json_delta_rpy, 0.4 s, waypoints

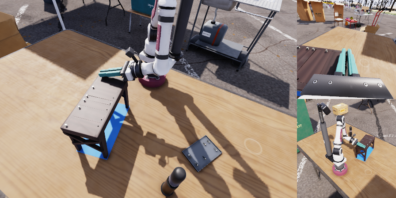R 302 -86 207, 33 -89 -30, -94 -35 -1, 6. Camera 645 293 619, -59 -28 -76, -49 87 7

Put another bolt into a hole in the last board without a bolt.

{"arm": {"position": {"x": 0.5, "y": -1.7, "z": -4.1}, "grip": 0.04}}
